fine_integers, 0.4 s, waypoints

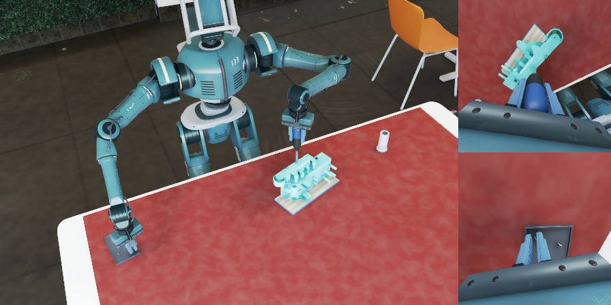R 463 -527 26, 0 0 -100, 35 -94 0, 10. L 416 187 274, -1 1 -100, -70 -71 0, 34. Base. Camera 1615 -470 1454, -71 22 -67, 36 93 -7
46307,-52744,2630,-30880,-5579,34,976,41645,18661,27359,-29024,11855,149,3422,0,0,0

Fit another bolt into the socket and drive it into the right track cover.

46320,-52709,2632,-30881,-5579,49,988,41631,18671,26828,-29059,11906,134,2470,0,8,0
